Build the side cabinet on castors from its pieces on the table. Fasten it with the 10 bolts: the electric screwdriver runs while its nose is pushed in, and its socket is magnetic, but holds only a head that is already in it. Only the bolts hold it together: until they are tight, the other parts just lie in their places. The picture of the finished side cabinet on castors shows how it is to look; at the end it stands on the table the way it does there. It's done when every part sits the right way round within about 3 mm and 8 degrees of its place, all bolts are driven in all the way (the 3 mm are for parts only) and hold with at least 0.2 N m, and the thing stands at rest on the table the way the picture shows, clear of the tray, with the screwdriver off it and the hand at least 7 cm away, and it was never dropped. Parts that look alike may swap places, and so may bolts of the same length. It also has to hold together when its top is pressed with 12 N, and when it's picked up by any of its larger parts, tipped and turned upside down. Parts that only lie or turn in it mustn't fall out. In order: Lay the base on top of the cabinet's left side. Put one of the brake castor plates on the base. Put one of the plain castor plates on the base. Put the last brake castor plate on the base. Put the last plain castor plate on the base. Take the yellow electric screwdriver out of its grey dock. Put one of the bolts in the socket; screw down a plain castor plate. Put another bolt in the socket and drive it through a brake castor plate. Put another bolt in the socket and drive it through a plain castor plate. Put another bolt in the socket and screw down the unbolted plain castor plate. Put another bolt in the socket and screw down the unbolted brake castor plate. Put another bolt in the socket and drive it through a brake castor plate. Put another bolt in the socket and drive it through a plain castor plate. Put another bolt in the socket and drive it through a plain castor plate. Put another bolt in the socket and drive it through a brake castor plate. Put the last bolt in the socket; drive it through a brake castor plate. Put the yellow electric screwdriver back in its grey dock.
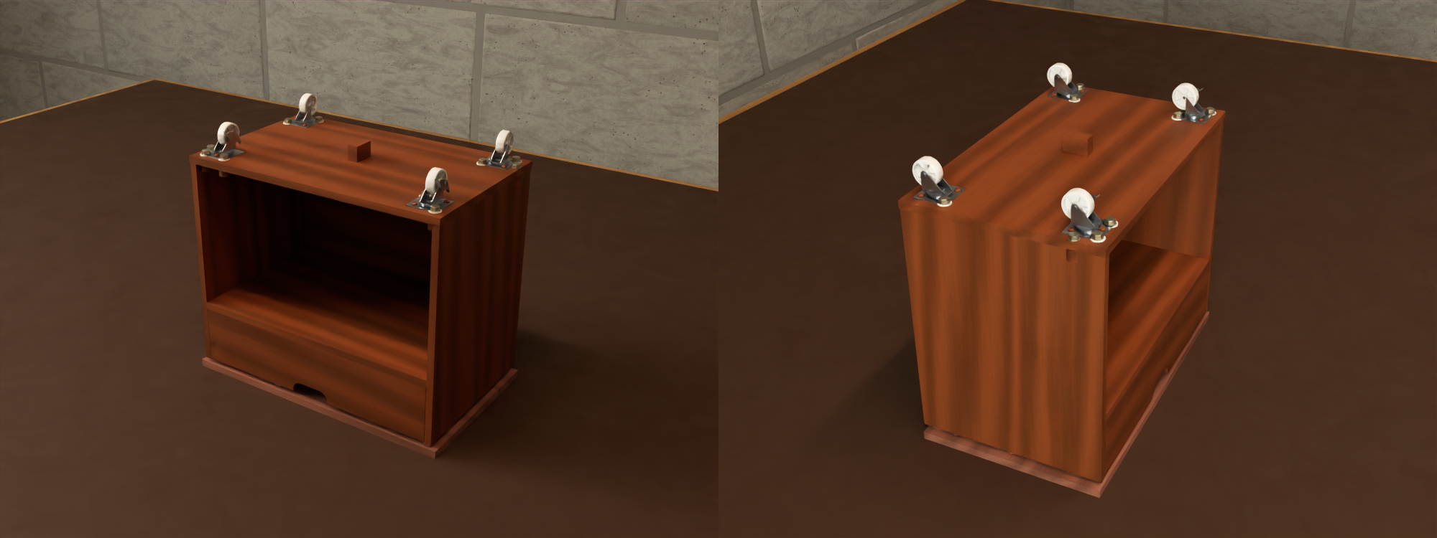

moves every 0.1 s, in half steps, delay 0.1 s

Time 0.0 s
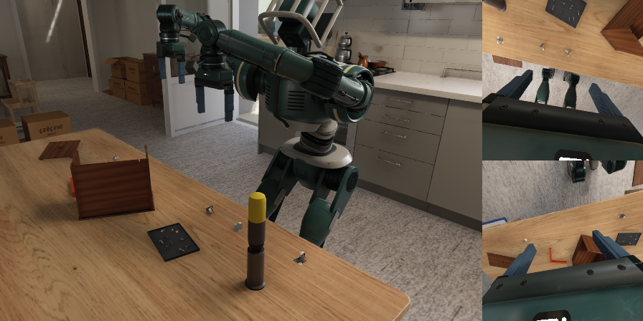C523 R438560570499600500568501427110e458515642 L481571490500600501432500573110e547539463

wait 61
R500496500 L500496500
R500486500e500486500 L500486500
R500472500e500470500 L500472500e500470500
R500458500e500456500 L500458500e500458500
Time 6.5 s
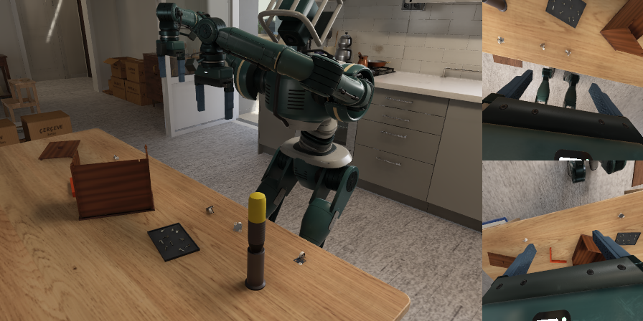C523 R438558570499600500568501427110e458514642 L481568490500600501432500573110e547538463

R500450500e500448500 L500450500e500448500
R500442500e497440501 L500442500e501440498
R500438500e497436501 L500438500e499438497
R500440500e495434503 L500440500e499438496
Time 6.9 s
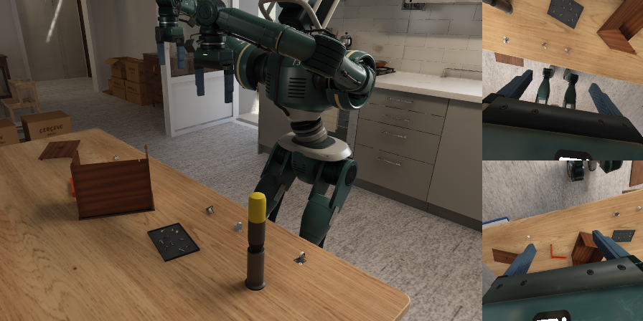C523 R438546570499600500568501427110e459504642 L481556490500600501432500573110e547527464

R500446500e490436505 L500446500e498444493
R500456500e487444506 L500456500e497454491
R500470500e487456506 L500470500e497466491
R500486500e487474506 L500486500
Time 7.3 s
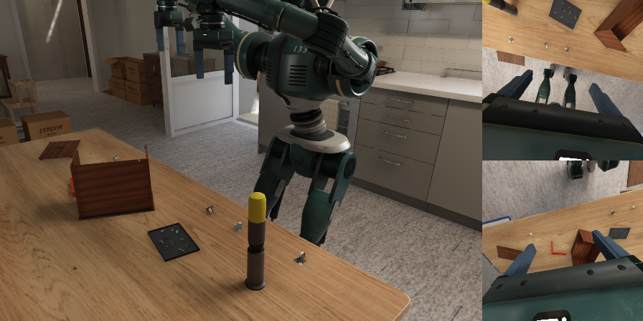C523 R438535570499600500568501427110e459492641 L481545490500600501432500573110e547515464

hold
R500502500
hold
hold
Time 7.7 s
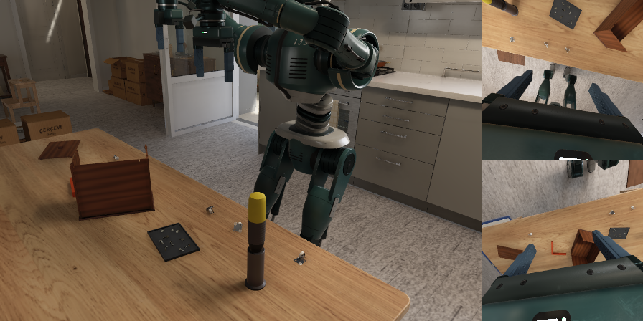C523 R438534570499600501568501427110e458489642 L481545490500600501432500573110e547512463

hold
B501499500
B502496500
B504492500
B507488500
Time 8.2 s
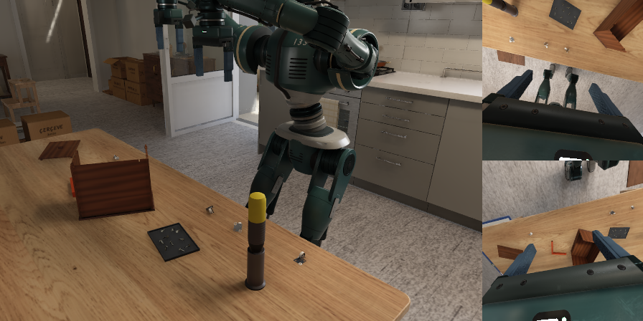C523 R437534570499600501568501427110e457489642 L480544490500600501432499573110e546512463

B509484500
B511480500
B513477500
B515474500
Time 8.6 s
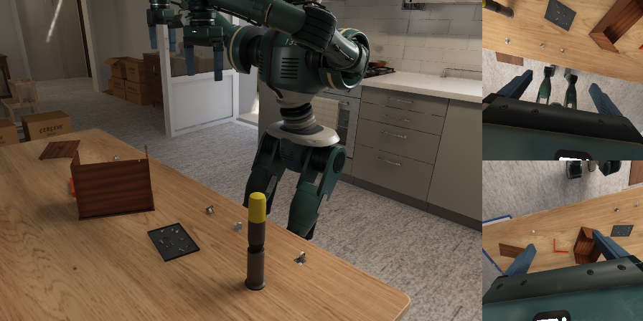C523 R430534573499600501568501427110e450489645 L473544492500600501432499573110e539512466

B516471500
B518469501
B519467501
B520465500
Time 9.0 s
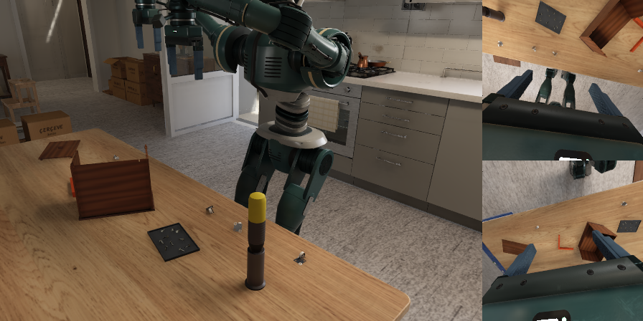C523 R416534577499600500568501427110e436489649 L459544497500600501432500573110e525512470

B520463500
B521462500
B521462500
B521463500
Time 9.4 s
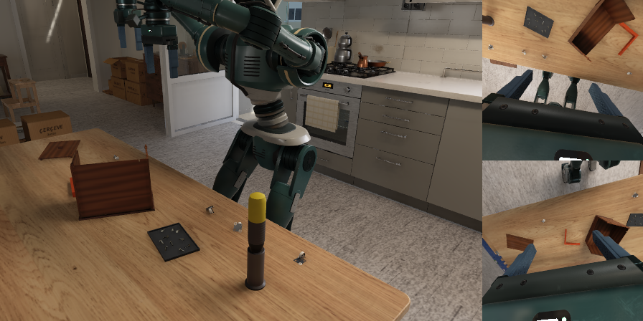C523 R399534583499600500568501427110e418489654 L442544502500600501432500573110e508512476

B521463501
B521464501
B520465500
B518467500
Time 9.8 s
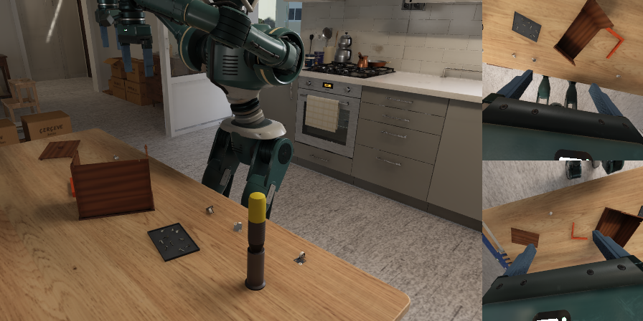C523 R381534588499600500568501427110e400489660 L424544508500600501432500573110e490512482

B517470500
B515473500
B514475500
B512478500
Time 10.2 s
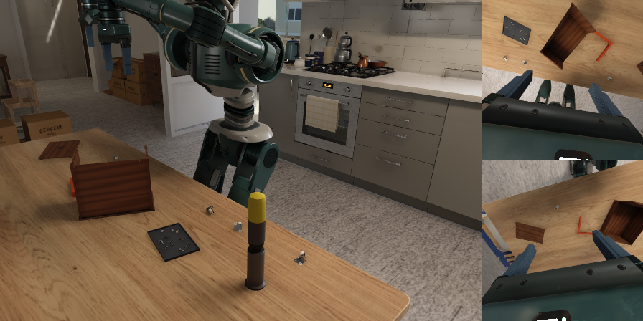C523 R366534593499600500568501427110e386489665 L409544513500600501432500573110e475512486

B510482500
B508486500
B506490500
B504494500
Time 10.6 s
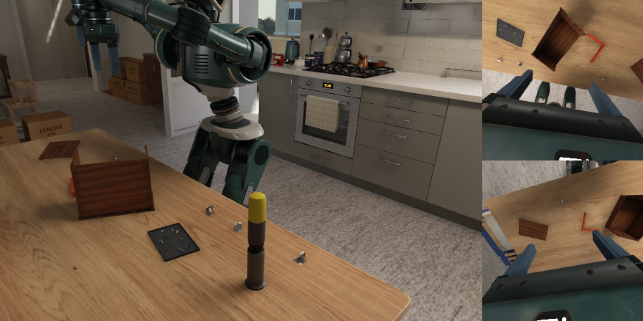C523 R357534596499600500568501427110e377489668 L400544516500600501432500573110e466512489

hold
hold
hold
hold
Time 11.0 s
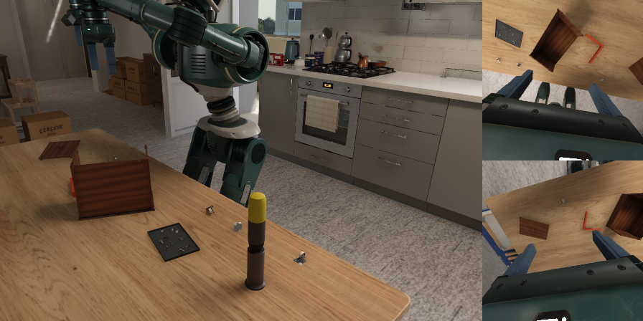C523 R355534596499600500568501427110e375489668 L398544516500600501432500573110e465512490

hold
hold
hold
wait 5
L503502499
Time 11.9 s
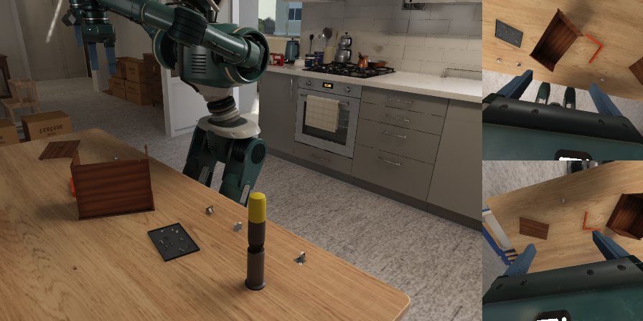C523 R355534596499600500568501427110e375489668 L398544516500600501432500573110e465512490

L515510492500498500500e520494490
L531522483500494500500e542484482
L551530475500490500500e562484472
L567536470500486500500
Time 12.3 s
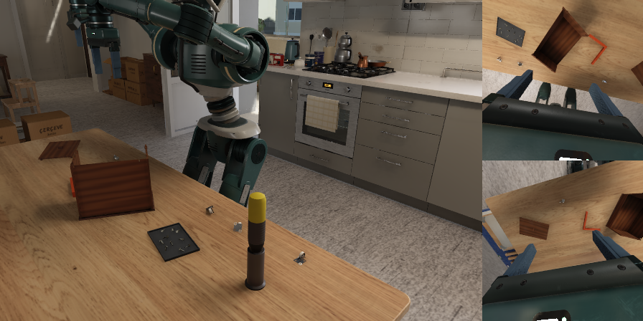C523 R355534596499600500568501427110e375489668 L403548513500600500430500571110e469510488

L577542465500484500500
L580546461500484500500e585524465
L581546460501486498500
L582546462501486498500
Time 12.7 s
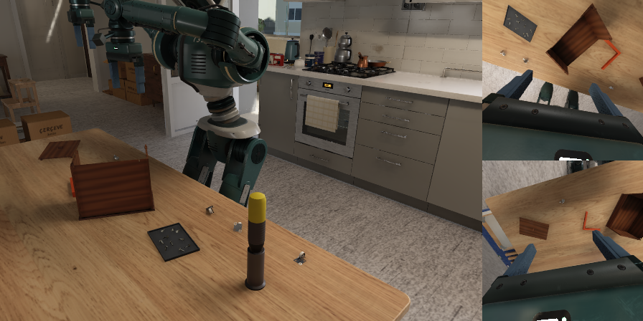C523 R355534596499600500568501427110e375489668 L420557505499600500422500562110e487513480

L578548463501484498500
L575548464500484500500
L578548467500484500500
L583546466500484500500e594528504
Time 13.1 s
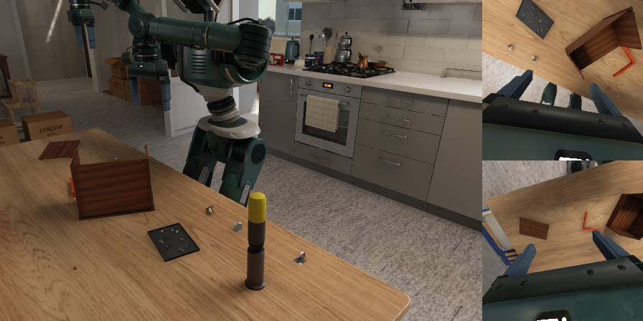C523 R355534596499600500568501427110e375489668 L437568497499600500415499553110e506520475

L583548466501484498500
L579546465501486498500
L577548465500486500500
L577548465500484500500
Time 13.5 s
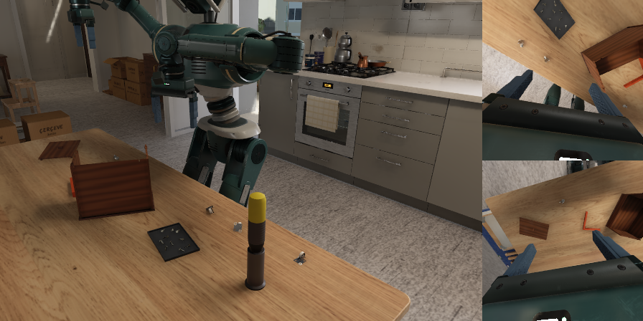C523 R355534596499600500568501427110e375489668 L455578490500600501409499543110e527527477

L579548465501484498500
L577546465501484498500
L575544466498486499500
L569540470498488499500
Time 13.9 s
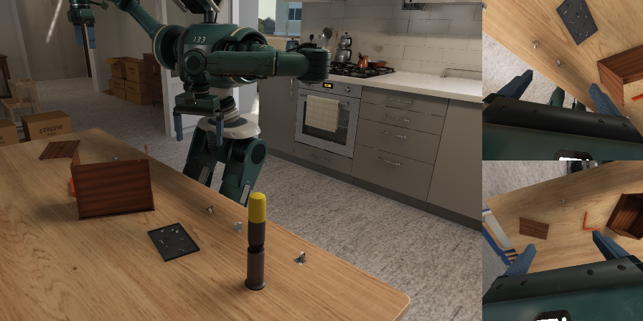C523 R355534596499600500568501427110e375489668 L472589482500600501405499531110e545534485

L551530479500490500500
L532516487500494500500
L513508494
hold
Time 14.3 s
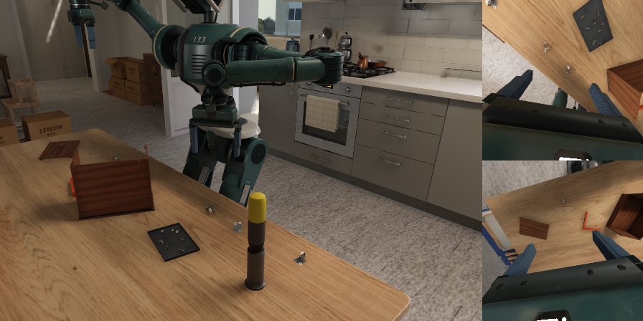C523 R355534596499600500568501427110e375489668 L482594478499600501403499526110e556537492

hold
L500498500
L500498500500498500500
hold
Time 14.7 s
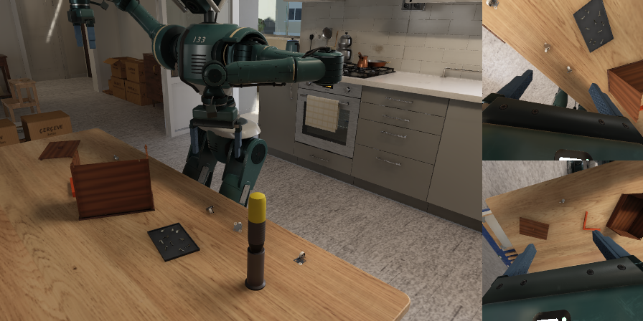C523 R355534596499600500568501427110e375489668 L482594478499600501403499525110e556537492

R494500504498502499500
R486500510497506501500
R476500515496510501500e506502515 L500500500
R470500522494514500500
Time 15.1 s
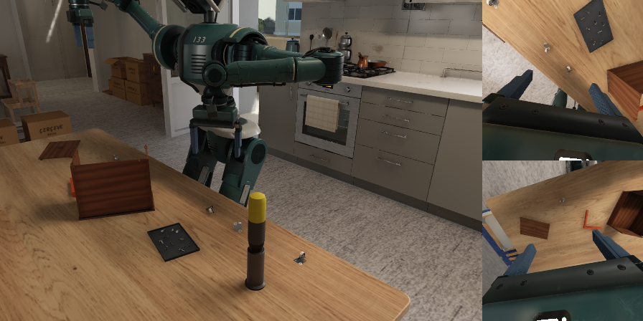C523 R353534598499600499566500425110e375490669 L482594478499600501403499525110e556537493

R463500528493516502500e506512525
R454502535491518501500e509514528
R450504542489522501500
R446510549489524501500e509526537
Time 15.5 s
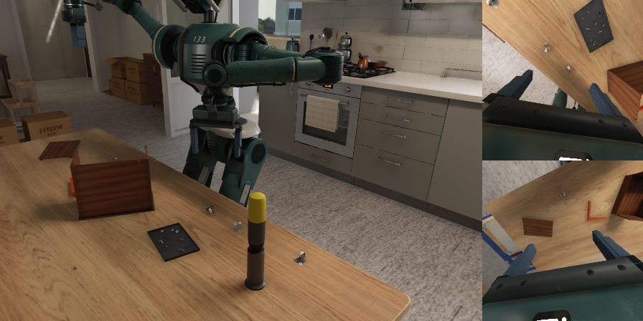C523 R344534605498600493555495417110e377492675 L482595478499600501403499525110e556537493

R442516554489526501500e511526537
R440522560487526500500e509532537
R439530564488528498500e506540538
R440540566489528496500e505544535
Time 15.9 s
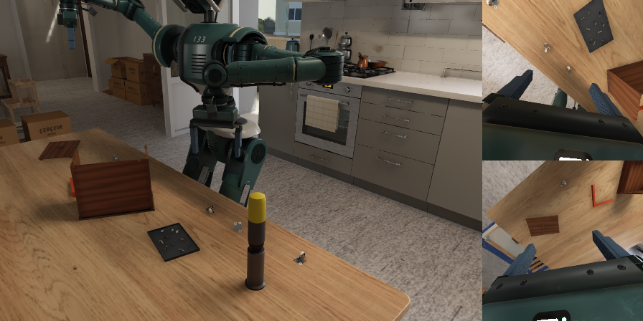C523 R331538617496599484538487408110e378499683 L482594478499600501403499525110e556537493

R442552567489528494500e504548533
R447562565489526494500
R451572559489524494500
R453582552492522493500
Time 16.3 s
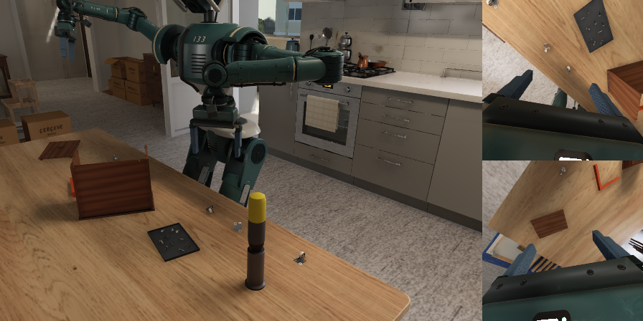C523 R319550632496597475518476404110e379511690 L482594478499600501403499525110e556536493

R458590543495520490500e491550508
R466594533497518491500e487556502
R472598522499514491500e484560497
R475600511501510492500 Le498498499
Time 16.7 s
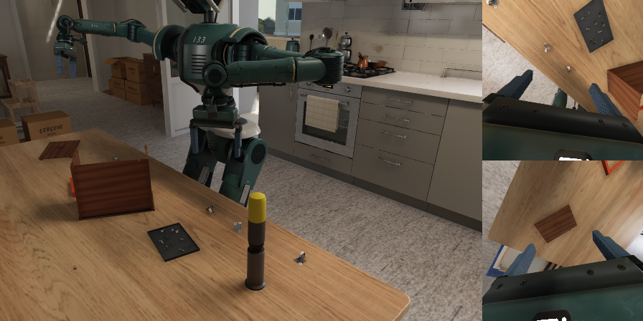C523 R311570640499596471502471404110e377524693 L482595478499600501403499525110e556537493

R478598501503506491500e476552484
R481594494506504494500
R484588486508502494500e473546472
R485578482509500497500e473530468 Le498492499
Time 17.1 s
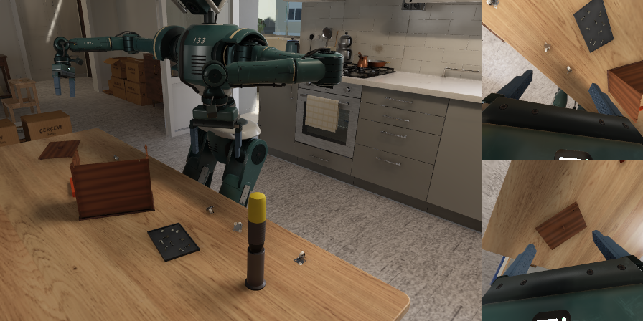C523 R306592640504596474496474404110e371536689 L482594478499600501403499525110e556537493

R484570478509496499500
R483566475513494500500e471524461
R483554475515494501500e473510461 Le500500500
R484542480514494503500
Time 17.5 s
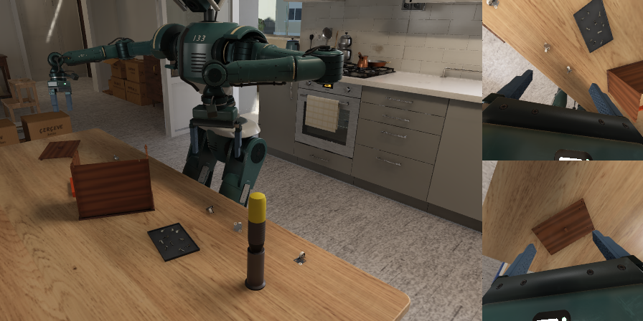C523 R303606635507598482499482402110e365543682 L482594478499600501403499525110e556536493

R483534482513492504500e479508468
R482528484513492504500
R481518487513492506500e482498471
R485514489511494506500
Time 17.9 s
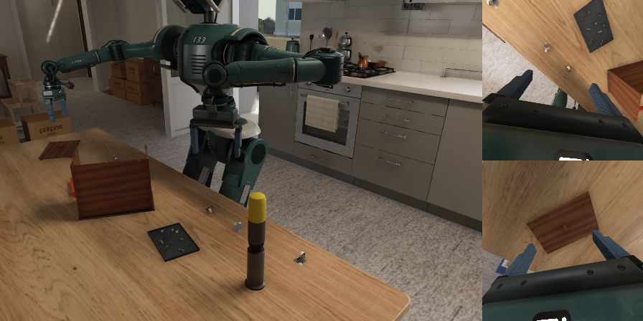C523 R299614631505600492505492400110e360544674 L482594478499600501403499525110e556537493

R484508492509496505500e489494477
R485506493509496505500
R487502494507496504500
R492502497505496504500
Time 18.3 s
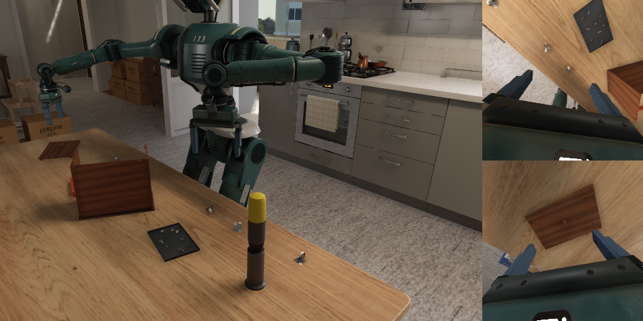C523 R295615630501600499509499400110e358543668 L482594478499600501403499525110e556536493

R496500499
hold
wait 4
R500500500500500500460
R498508499500498500460
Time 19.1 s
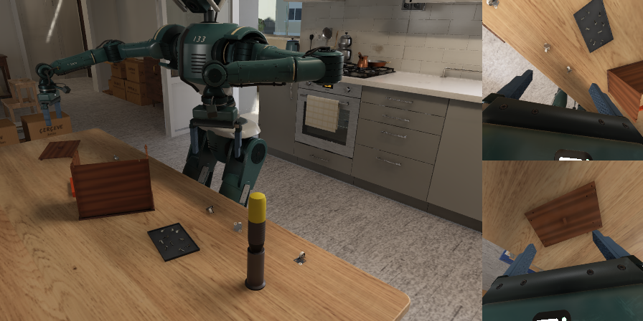C523 R294615629499600501510501401110e357544667 L482594478499600501403499525110e556537493

R498520499500494500460e496500492
R498536499500486500460
R496550499500482500460
R497550501502482501460
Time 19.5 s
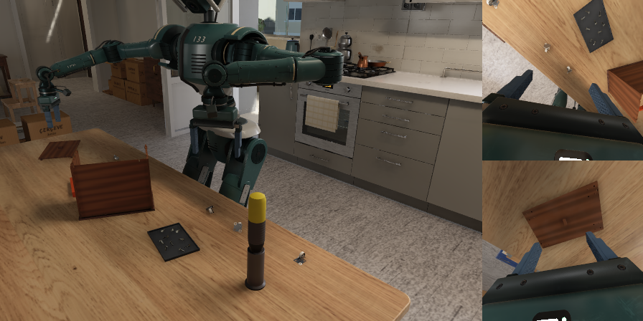C523 R294619629499600501515501401083e356544666 L482594478499600501403499525110e556537493

R502536501500486500460
R502518501500494500465
R502508501500498500500
R500502500
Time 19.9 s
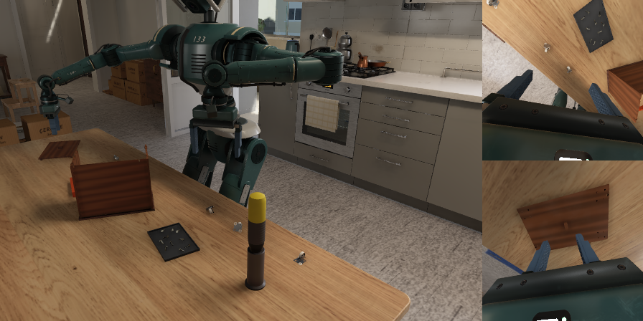C523 R294628629500600501525501403047e356547663 L482594478499600501403499525110e556537493

hold
hold
hold
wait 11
R503510499
